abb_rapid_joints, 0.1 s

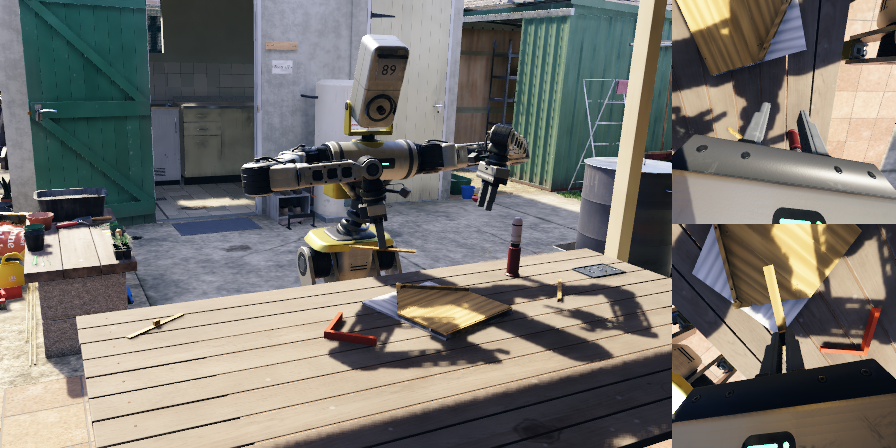R joints 91 47 -84 127 -89 84 14, 354 -106 190, 8 19 -98, 91 -41 0, 7. L joints 107 79 -85 129 -66 98 -47, 300 266 259, -4 -17 -98, -98 19 0, 39. Torso joints 369. Base. Camera 1786 -891 666, -88 40 -25, 41 91 3
T_ROB_R: MoveAbsJ [90.5,46.6,-83.8,126.6,-88.5,83.6,14.0], vmax, fine, tool0;
T_ROB_R: g_MoveTo 6.7;
T_ROB_L: MoveAbsJ [107.2,78.8,-85.5,129.0,-65.9,97.6,-47.3], vmax, fine, tool0;
T_ROB_L: g_MoveTo 39.1;
Set_torso [369.3];
Set_base [0.0,0.0,0.0];

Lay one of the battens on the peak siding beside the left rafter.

T_ROB_R: MoveAbsJ [88.7,36.9,-86.0,121.4,-94.3,81.9,25.5], vmax, fine, tool0;
T_ROB_R: g_MoveTo 0.4;
T_ROB_L: MoveAbsJ [107.2,78.9,-85.5,129.0,-65.9,97.6,-47.3], vmax, fine, tool0;
